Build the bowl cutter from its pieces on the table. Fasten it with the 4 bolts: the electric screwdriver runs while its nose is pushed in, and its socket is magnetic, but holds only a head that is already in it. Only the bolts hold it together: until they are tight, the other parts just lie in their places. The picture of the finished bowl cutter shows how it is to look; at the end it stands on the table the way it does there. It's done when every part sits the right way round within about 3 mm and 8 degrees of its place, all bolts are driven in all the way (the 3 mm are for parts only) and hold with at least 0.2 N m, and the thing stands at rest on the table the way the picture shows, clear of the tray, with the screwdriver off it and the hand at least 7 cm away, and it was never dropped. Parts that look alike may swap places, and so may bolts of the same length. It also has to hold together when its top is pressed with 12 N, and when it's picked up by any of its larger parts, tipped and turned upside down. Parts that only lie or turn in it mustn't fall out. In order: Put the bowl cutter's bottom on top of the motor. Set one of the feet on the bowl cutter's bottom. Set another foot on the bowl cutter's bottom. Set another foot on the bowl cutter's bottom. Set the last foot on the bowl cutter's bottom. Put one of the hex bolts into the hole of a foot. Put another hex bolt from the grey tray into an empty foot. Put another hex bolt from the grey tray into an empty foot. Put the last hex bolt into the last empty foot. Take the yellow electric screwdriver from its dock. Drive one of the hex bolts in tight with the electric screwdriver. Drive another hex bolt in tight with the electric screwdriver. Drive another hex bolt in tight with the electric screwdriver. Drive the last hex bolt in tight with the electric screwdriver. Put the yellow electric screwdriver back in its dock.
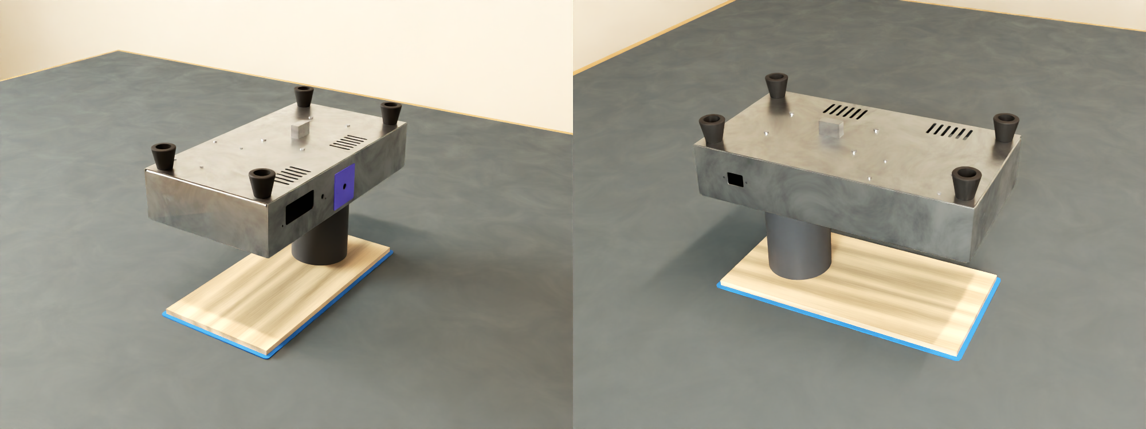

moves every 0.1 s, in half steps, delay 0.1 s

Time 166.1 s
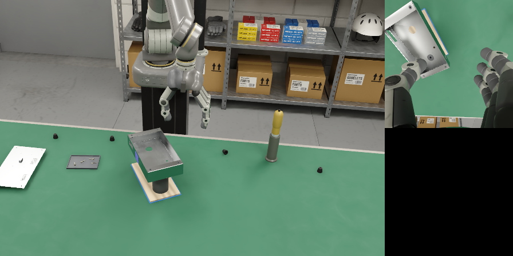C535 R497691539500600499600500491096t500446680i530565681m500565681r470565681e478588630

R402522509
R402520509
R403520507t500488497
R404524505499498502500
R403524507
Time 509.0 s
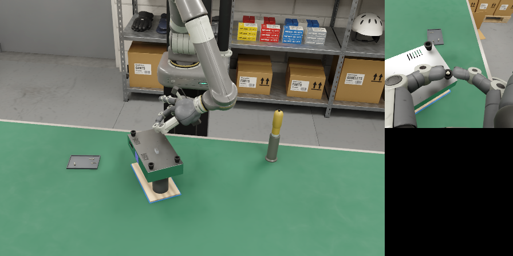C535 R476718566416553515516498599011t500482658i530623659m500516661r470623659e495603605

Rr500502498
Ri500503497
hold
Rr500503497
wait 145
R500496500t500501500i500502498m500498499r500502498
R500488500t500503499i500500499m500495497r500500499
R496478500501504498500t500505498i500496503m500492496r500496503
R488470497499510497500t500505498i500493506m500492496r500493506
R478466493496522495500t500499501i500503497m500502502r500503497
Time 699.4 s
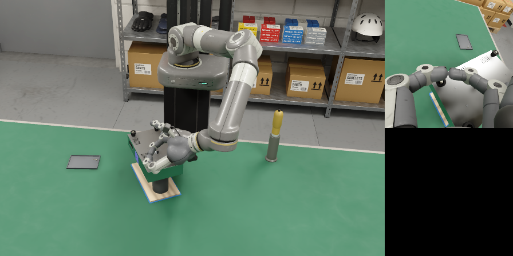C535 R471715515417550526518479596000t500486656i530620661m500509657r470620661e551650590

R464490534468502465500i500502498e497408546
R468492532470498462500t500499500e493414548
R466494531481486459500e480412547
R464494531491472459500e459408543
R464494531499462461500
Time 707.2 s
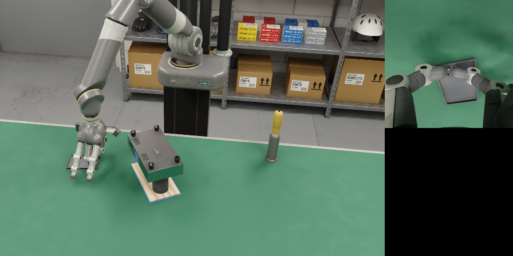C535 R418758565499600500477500403008t500483658i530625657m500514660r470625657e459611609

R499500497500510500500
R499500494500520500500
R495500492500530500500
R495500490500534500500
R495500490500536500500
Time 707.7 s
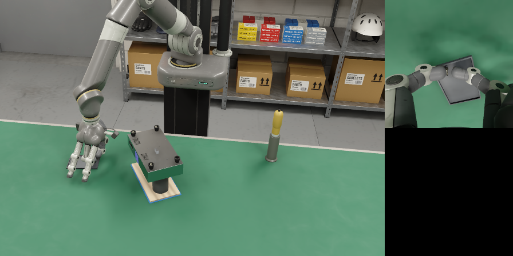C535 R418758564499600500463500407008t500483658i530625657m500514660r470625657e460612607

R494498491500536500500
R494500494500536500500
R495500492500536500500
R491500492500534500500
R491500492500534500500
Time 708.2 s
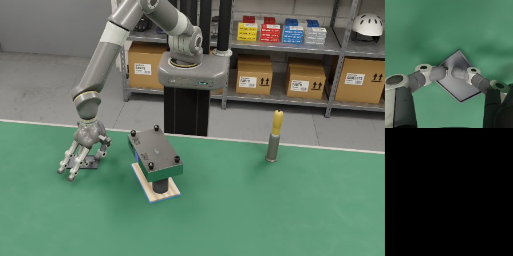C535 R416758562500600500433500426008t500483658i530625657m500514660r470625657e463613604

R490500496500536500500
R493500496500536500500
R492500495499536502500
R490500496499536502500
R492498497500534500500
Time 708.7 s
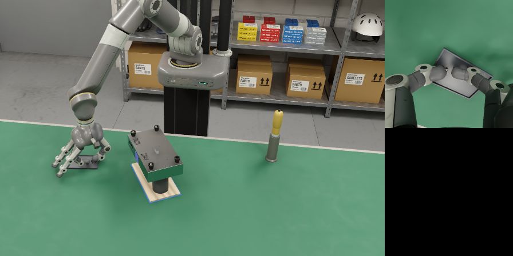C535 R414758560499600500412499453008t500483658i530625657m500514660r470625657e465616600

R491500499500534500500
R491500499500536500500
R491500499500536500500
R491500499500534500500
R490500501500534500500
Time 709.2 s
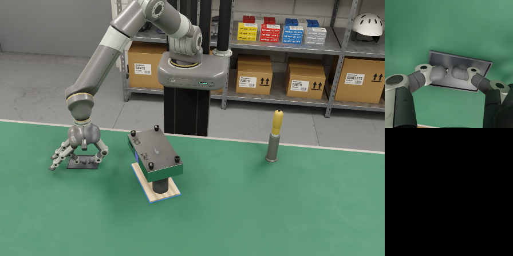C535 R412758559500600500401500486008t500483658i530625657m500514660r470625657e467618598

R492500502500530500500
R494500501500526500500
R496500502500520500500
R496500502500514500500
R497500501500508500500
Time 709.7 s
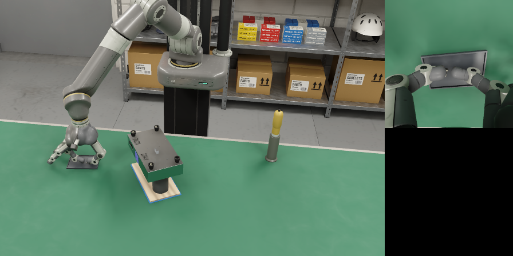C535 R411758559500600500401500514008t500483658i530625657m500514660r470625657e469619596

R498498499
R500494500
R500490500
R500484500
R500480500
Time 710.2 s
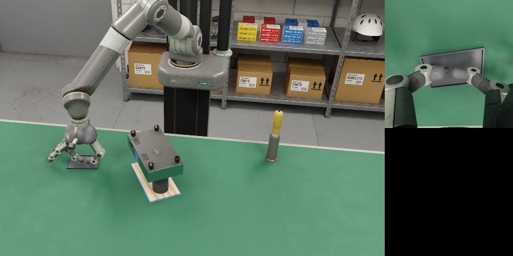C535 R410757559500600500402500517008t500483658i530625657m500514660r470625657e469619596

R502478501
R503482499
R500490500
R500496500
hold
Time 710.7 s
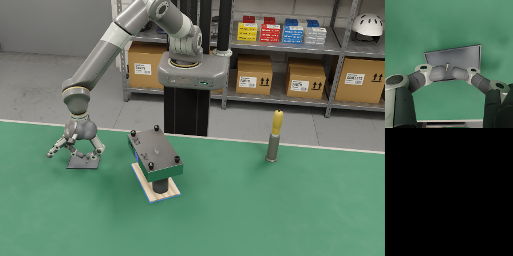C535 R411752559500600500402500517008t500483658i530625657m500514660r470625657e471616597

R500500500
hold
hold
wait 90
R500498500502502501500
R500496500504504500500
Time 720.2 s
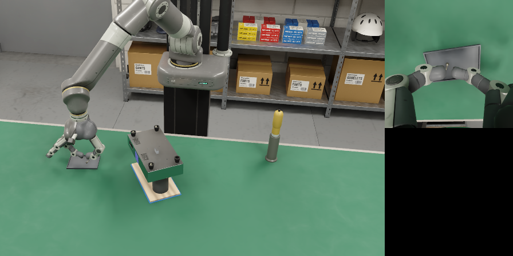C535 R410752559500600500402500517008t500483658i530625657m500514660r470625657e471616597

R501494498507506500500
R499490497512508500500
R502486497516512501500
R503482495521516501500
R502492497521514501500
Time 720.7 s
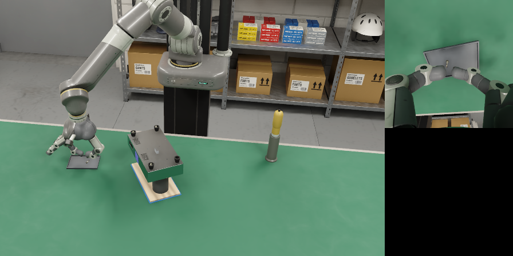C535 R411749559500600509403497524008t500483658i530625657m500514660r470625657e474619594

R501512498
R500524500503502499500
R500520500
R500512500
hold
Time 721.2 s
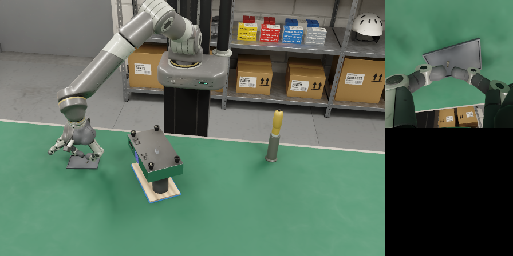C535 R411752558500598518405495531008t500483658i530625657m500514660r470625657e475625589

hold
hold
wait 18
R500502500
R501504503
R501508503
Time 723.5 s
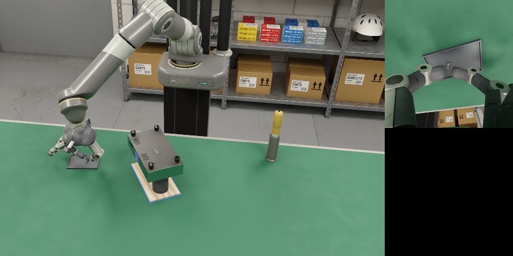C535 R411752558500598518405495531008t500483658i530625657m500514660r470625657e475625589

R500514504
R500518504
R502518504
R502516501
R500512500
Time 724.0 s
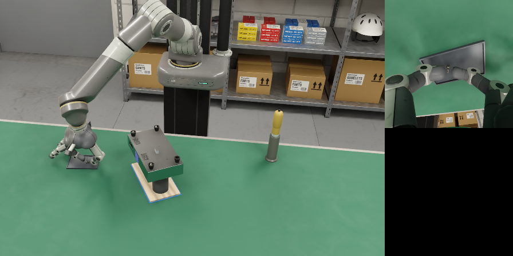C535 R411757559501598518405495531008t500483658i530625657m500514660r470625657e475627588

R500508500
R500504500
R500502500
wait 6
R500502500
hold
hold
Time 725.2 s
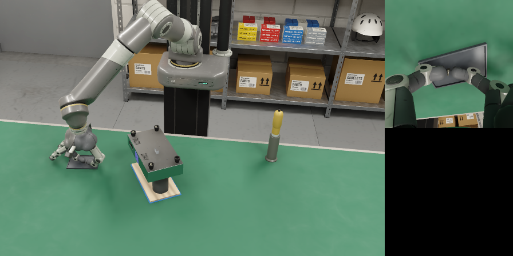C535 R411758559500598518405495531008t500483658i530625657m500514660r470625657e474628587

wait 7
R501500503t500499501
hold
hold
Rt500505500m500495500
hold
R500500500m500495500
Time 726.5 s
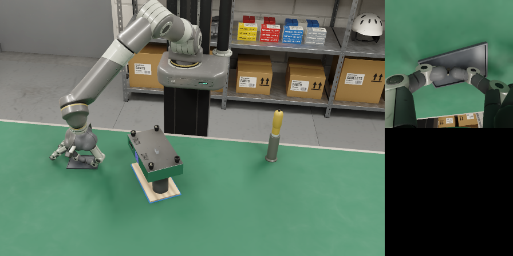C535 R411758560500598518405495531005t500485658i530625657m500513660r470625657e474628587

Rt500504500m500495500
Rt500499500m500499500
Rt500500499i500497503m500499499r500497503
Ri500496504r500496504
Rt500501499i500495504m500498499
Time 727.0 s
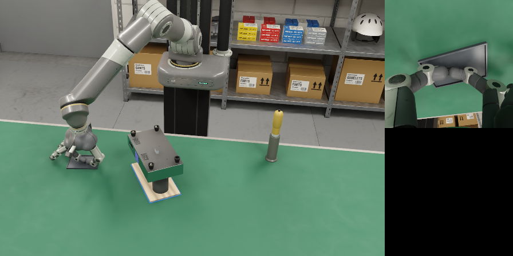C535 R411758560500598518405495531000t500487658i530624658m500510660r470624658e474628587

Ri500496503
Ri500497502
hold
Ri500499501
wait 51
R500498500
R500490500i500499501r500499501
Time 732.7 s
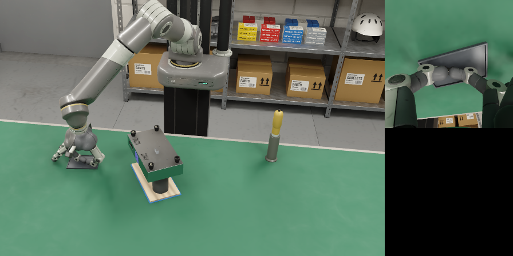C535 R411758560500598518405495531000t500487658i530618663m500510660r470621660e474628587

R503476499
R506458499
R509442496498506499500i500499501
R513430494490524496500
R516422494486542496500
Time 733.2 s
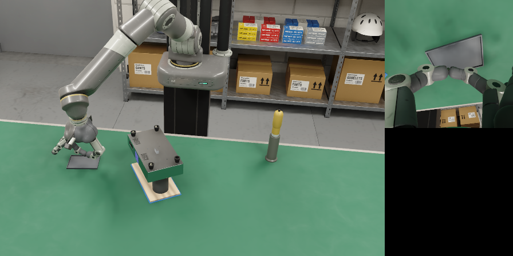C535 R413748559501599516406496535000t500487658i530617664m500510660r470620661e477623590

R520420494487550501500
R524422492490550505500
R528424489491550506500
R533428485493550507500
R547436482495550508500e569472522
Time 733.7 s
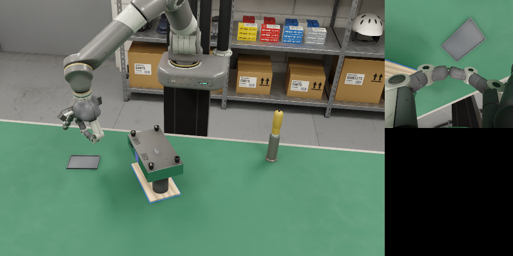C535 R419726556502600502433499574000t500487658i530616664m500510660r470620661e486608600

R560444476495550508500
R567454474495550511500
R569464473496548514500
R571474470496544517500e587494520
R571480470497542519500
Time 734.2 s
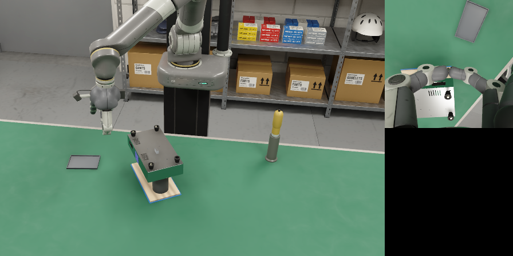C535 R436713548491600498475500597000t500487658i530616664m500510660r470620661e508602607

R570486471498540525500
R574490466501538529500
R577494464503536533500
R577498464505536537500
R580500463509534539500
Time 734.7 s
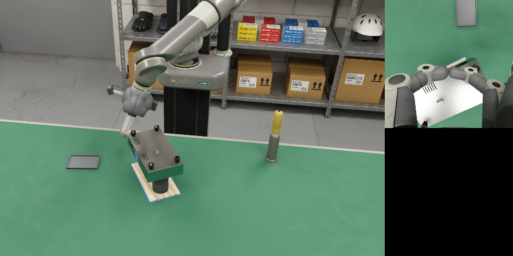C535 R455709539465594505512500599000t500487658i530616664m500510660r470620661e537611607

R583500463512532541500
R580500463514530542500
R577502464516526541500
R577504464520520543500
R579508465520514546500
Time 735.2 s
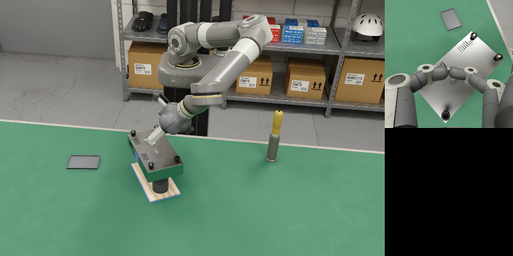C535 R477708529437572528540500592000t500487658i530616664m500510660r470620661e561642601

R578510467522508547500
R574510466525502547500
R571512467521502537500
R567516469516502527500
R551522476
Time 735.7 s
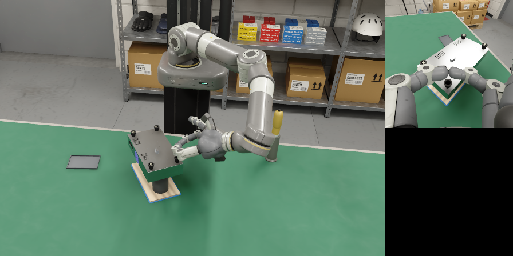C535 R498709520416535541544501590000t500487658i530616664m500510660r470620661e560670592

R535530482505502503500
R517526492502502501500
R502522497
R496512500
hold
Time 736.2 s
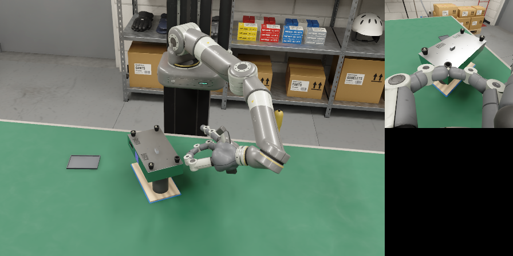C535 R506714516414530542544501590000t500487658i530616664m500509660r470620661e552680586

hold
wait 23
Rm500498499
hold
hold
hold
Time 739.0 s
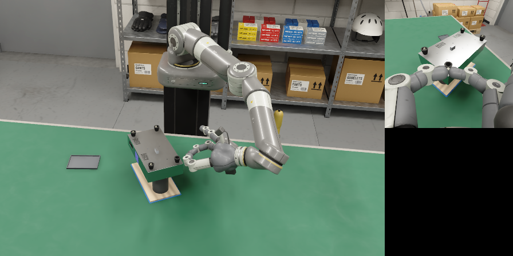C535 R505715516415531542544500590000t500487658i530616664m500509660r470620661e552680586

hold
hold
hold
hold
R499500502
R496500502
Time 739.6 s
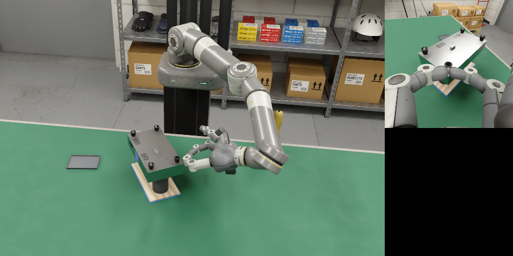C535 R505715516415531542544500590000t500487658i530616664m500509660r470620661e552680586

R490500505e508488505
R483500508
R480500509
R480502509
R482502510
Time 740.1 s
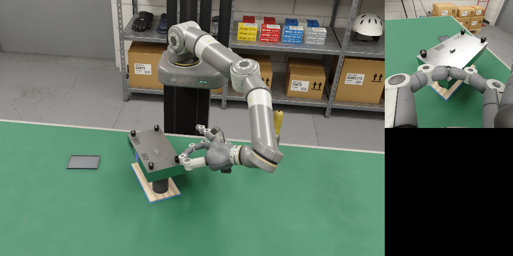C535 R501715518415531542544500590000t500487658i530616664m500509660r470620661e554678587

R482502510
R483504508
R490508505
R495508504
R497506501
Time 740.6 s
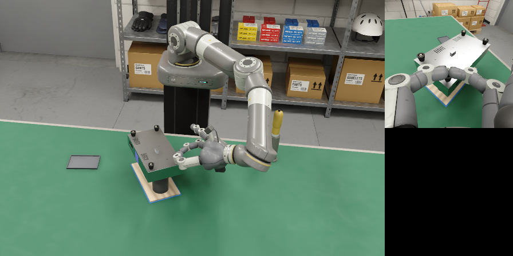C535 R497716520415531542544500590000t500487658i530616664m500509660r470620661e557677590

hold
hold
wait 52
R499502502
hold
R501504503
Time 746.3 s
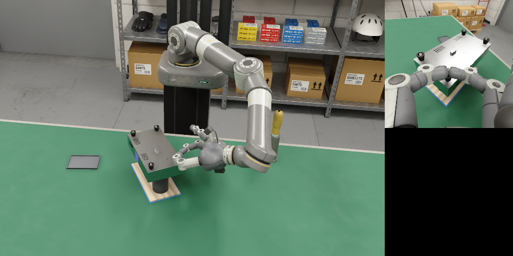C535 R497717520415531542544500590000t500487658i530616664m500509660r470620661e558677590

R498506503
R498508503
R499508502
R499506502
hold
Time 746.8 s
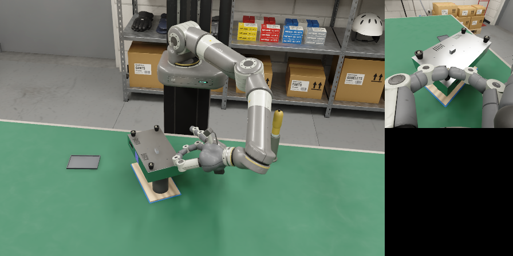C535 R497719521415531542544500590000t500487658i530616664m500509660r470620661e558678590

hold
hold
R500500500
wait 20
Rm500499500
Rt500499500m500499500
Rt500498500m500502500
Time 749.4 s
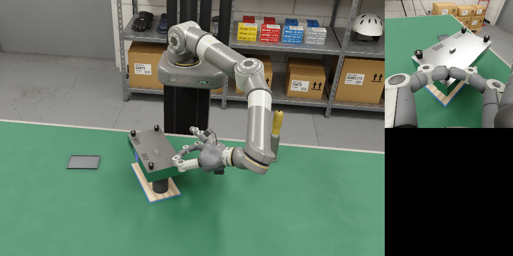C535 R497719521415531542544500590000t500487658i530616664m500509660r470620661e558678590

hold
Ri500501499m500503500
Ri500504496r500502498
R500498500i500506495r500503497
R500496500i500506495r500504496
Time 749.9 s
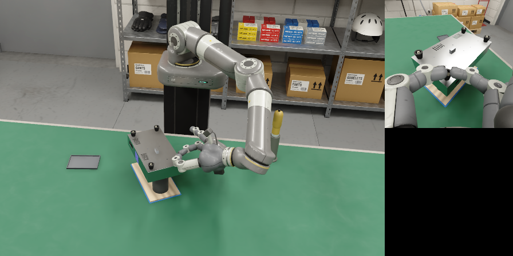C535 R497719521415531542544500590004t500485658i530618662m500512660r470620661e558678590

R500496500t500497500i500505496m500504500
R500496500
R500496500r500503497
Ri500501499
hold
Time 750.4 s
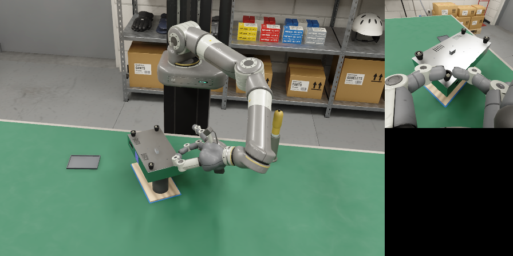C535 R497718521415531542544500590010t500482658i530624658m500516660r470619662e558678590

Rr500503497
Rr500503497
Rr500503497
hold
Rr500505496
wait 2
Rr500505496
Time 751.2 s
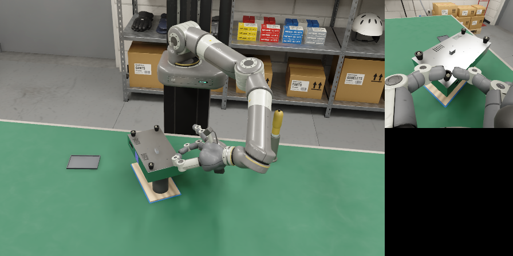C535 R497718521415531542544500590011t500482658i530625657m500516660r470619662e558678590

Rr500505496
hold
hold
Rr500502498
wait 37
R499498502m500499499r500502498
R499490502t500502499i500498502m500496498r500500499
R500482500499500497500t500504498i500493506m500493497r500497503
